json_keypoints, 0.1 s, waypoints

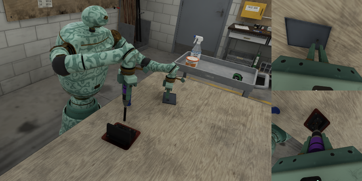R 575 -257 260, 0 0 -100, 86 -51 0, 35. L 613 223 41, 0 1 -100, 33 -94 -1, 13. Base. Camera 1030 -970 784, -43 75 -50, 84 53 9
{"right": {"points": [574.2, -256.9, 380.3, 551.1, -243.0, 260.2, 598.3, -271.0, 260.4]}, "left": {"points": [612.9, 222.0, 161.4, 618.2, 207.0, 41.3, 607.1, 238.4, 41.5]}, "base": [0.0, 0.0, 0.000]}

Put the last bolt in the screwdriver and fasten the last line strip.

{"right": {"points": [575.0, -257.3, 381.1, 553.2, -244.2, 261.3, 595.9, -269.9, 261.0]}, "left": {"points": [611.9, 222.1, 161.8, 617.6, 207.0, 41.7, 606.3, 238.3, 41.8]}, "base": [0.0, 0.5, 0.000]}
